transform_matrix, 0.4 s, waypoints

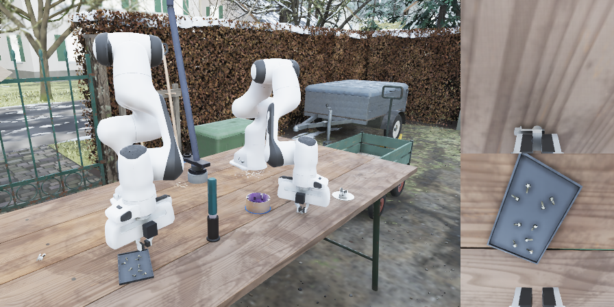R 467 -563 859, 0 2 -100, -3 100 2, 9. L 578 67 786, 0 0 -100, 95 32 0, 7. Camera 1232 -954 1387, -69 66 -30, 69 72 0
right matrix: -1.000 -0.031 0.002 0.467 -0.031 0.999 0.022 -0.563 -0.003 0.022 -1.000 0.859; gripper: 0.009
left matrix: -0.324 0.946 -0.001 0.578 0.946 0.324 -0.005 0.067 -0.004 -0.003 -1.000 0.786; gripper: 0.007

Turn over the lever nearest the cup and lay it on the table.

right matrix: -0.957 -0.289 -0.002 0.446 -0.289 0.957 -0.002 -0.603 0.003 -0.002 -1.000 0.804; gripper: 0.010
left matrix: -0.325 0.946 -0.004 0.577 0.946 0.325 -0.005 0.068 -0.003 -0.005 -1.000 0.784; gripper: 0.000
